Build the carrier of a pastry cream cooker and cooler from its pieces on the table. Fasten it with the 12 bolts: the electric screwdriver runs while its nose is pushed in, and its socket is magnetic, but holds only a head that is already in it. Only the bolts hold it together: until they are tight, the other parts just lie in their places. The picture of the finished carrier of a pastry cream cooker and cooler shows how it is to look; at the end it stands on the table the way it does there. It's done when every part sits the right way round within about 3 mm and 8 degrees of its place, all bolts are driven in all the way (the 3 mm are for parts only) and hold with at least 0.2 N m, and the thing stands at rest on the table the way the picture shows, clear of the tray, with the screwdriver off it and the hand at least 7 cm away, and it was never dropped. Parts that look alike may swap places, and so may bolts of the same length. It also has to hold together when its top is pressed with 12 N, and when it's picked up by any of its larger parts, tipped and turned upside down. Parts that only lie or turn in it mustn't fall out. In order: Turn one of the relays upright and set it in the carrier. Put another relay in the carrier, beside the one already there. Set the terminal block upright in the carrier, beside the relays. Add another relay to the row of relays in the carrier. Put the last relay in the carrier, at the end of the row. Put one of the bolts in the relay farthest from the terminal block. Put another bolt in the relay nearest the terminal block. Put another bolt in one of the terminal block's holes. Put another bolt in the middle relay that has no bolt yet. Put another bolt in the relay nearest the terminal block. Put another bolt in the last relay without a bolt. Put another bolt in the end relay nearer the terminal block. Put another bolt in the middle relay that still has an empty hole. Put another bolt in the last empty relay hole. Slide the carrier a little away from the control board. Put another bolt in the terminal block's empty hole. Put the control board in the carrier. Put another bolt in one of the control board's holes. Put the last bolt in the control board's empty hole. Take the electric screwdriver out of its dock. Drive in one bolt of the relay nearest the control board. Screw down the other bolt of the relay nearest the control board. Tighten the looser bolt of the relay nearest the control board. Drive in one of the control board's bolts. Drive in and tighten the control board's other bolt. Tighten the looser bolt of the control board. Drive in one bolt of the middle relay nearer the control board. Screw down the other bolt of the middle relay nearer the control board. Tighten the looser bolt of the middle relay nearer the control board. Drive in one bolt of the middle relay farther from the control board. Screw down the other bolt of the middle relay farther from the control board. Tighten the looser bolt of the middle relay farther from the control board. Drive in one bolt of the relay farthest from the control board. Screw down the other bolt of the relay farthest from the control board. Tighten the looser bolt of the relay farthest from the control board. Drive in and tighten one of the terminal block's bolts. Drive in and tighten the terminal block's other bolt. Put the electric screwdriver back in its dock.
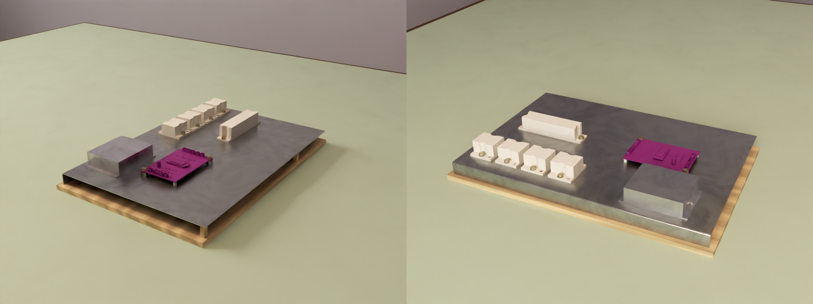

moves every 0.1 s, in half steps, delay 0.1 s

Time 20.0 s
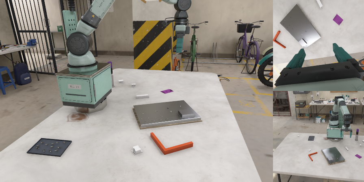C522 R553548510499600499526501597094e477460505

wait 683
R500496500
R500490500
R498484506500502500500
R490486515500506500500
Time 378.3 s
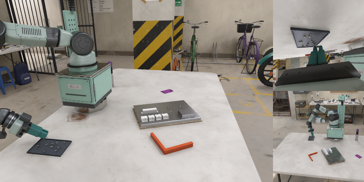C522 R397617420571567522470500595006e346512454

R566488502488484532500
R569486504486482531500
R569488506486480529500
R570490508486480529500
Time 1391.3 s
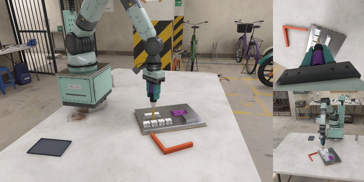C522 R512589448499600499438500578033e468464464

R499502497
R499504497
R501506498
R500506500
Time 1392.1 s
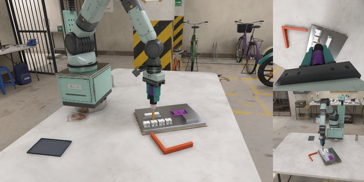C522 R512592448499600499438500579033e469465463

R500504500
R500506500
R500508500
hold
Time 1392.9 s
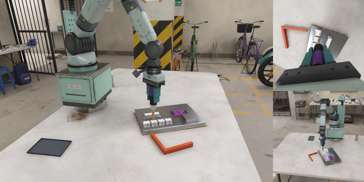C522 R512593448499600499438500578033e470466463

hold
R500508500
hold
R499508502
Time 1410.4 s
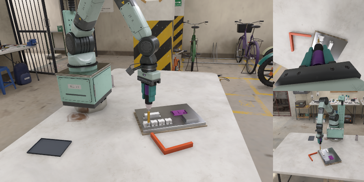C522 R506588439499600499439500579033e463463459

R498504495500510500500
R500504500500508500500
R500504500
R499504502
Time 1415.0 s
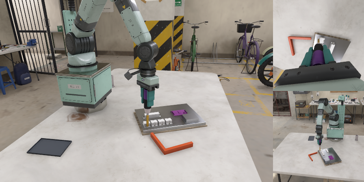C522 R505592438499600499445500583033e465465458

hold
hold
hold
hold
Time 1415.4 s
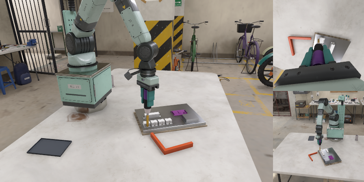C522 R505592438499600499445500583033e465465458

hold
hold
hold
hold
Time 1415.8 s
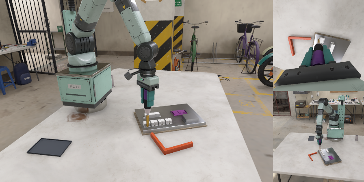C522 R505592438499600499445500583033e465465458

hold
hold
hold
hold
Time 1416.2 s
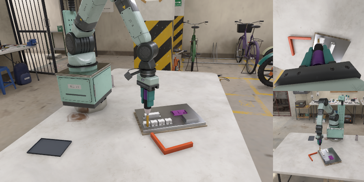C522 R505593438499600499445500583033e465465458

hold
hold
hold
hold
hold
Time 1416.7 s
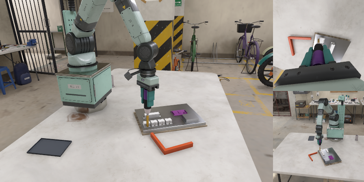C522 R505593438499600499445500583033e465466458

hold
hold
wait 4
R499500502
R499494502
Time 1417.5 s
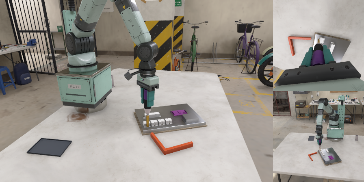C522 R505593438499600499445500583033e465466458

R500484500
R500472500
R501472503
R502484507
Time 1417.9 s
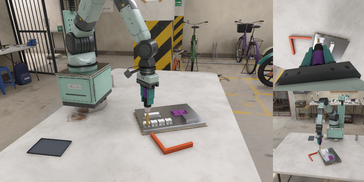C522 R505590438499600499444500583033e464464459

R501494513
R500496522
R500498528
R499498530
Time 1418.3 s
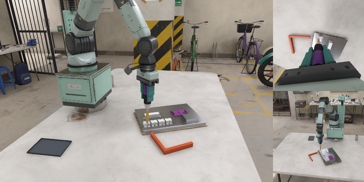C522 R505588441499600500445500583033e463462461

R499498525
R500498515
R501498509
R500498504
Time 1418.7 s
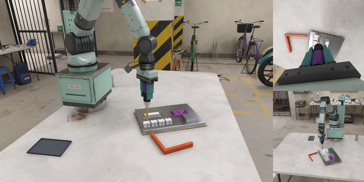C522 R505588446499600499444500583033e464461464

hold
hold
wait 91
R496500499500498500500
R491504496500492500500
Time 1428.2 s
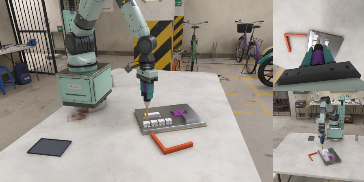C522 R505588447499600499444500583033e464461464

R491506496500488500500
R496504499500486500500
R500504500500490500500
R500504500
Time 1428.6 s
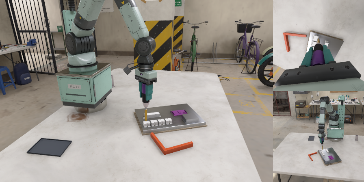C522 R503589446499600499438500579033e463461463

R501504498500498500500
R501502496
R501502496
R501502498
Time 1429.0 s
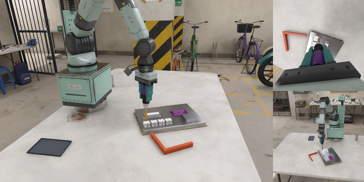C522 R504590446499600499436500577033e464462462

R500502500
R500502500
R500502500
R500502500
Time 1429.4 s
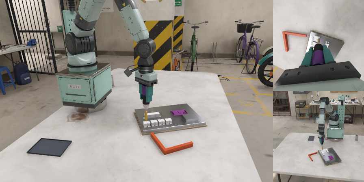C522 R504591446499600499436500577033e464463462

hold
R500500500
hold
hold
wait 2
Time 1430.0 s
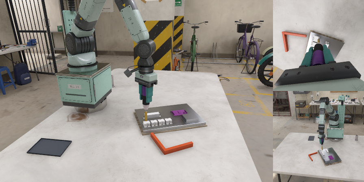C522 R503591446499600500436500577033e465463462

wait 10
R500502500
hold
R500506500
hold
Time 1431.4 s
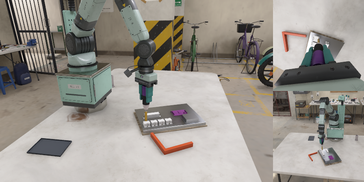C522 R503591446499600500436500577033e465463462

R500508500
R500508500
R500508500
hold
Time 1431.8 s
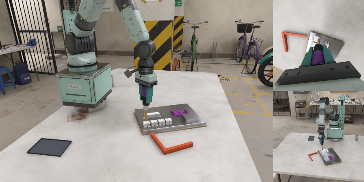C522 R504592446499600500436499577033e465463461

hold
R500508500
hold
hold
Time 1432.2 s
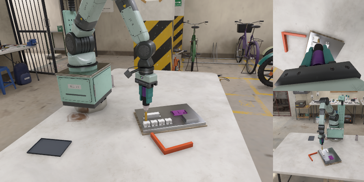C522 R504592446499600500436499577033e465463461

hold
hold
R500508500
hold
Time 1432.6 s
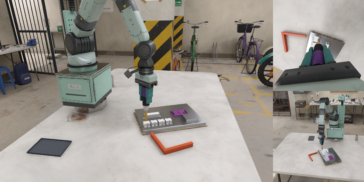C522 R504592446499600500436499577033e465464461

hold
hold
R500508500
hold
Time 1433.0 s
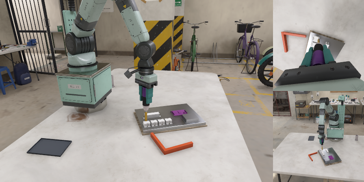C522 R504593446499600500436499577033e466464461

hold
R500508500
hold
hold
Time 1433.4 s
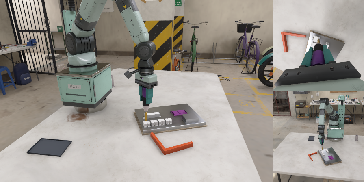C522 R504593446498600500436499577033e466464461

R500508500
hold
R500508500
hold
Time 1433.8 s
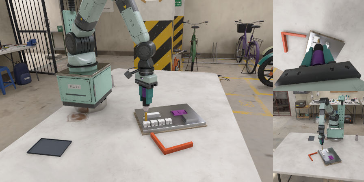C522 R504593446498600500436499577033e466464461

R500510500
hold
hold
hold
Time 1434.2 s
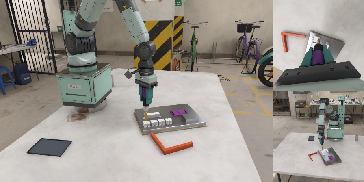C522 R504593446498600500436499577033e466464461

hold
hold
hold
hold
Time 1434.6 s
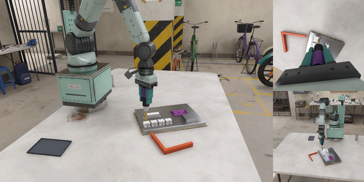C522 R504593446499600499435499576033e466464461

hold
hold
hold
hold
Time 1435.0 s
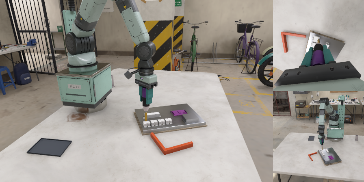C522 R504593446499600500436499577033e466464461

hold
R500506500
R500502500
R500492500
R500482500
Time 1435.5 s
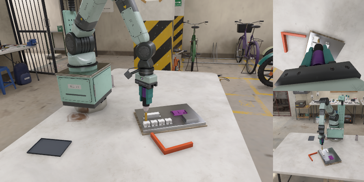C522 R504593446499600500436499577033e466464461

R500478500
R500474500
R501480498
R501490496500496500500
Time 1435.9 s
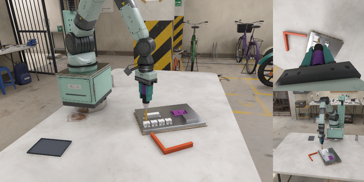C522 R504589446499600499436500577033e463461462

R503496493500492500500
R504498489500488500500
R507498483500482500500
R508498480500478500500
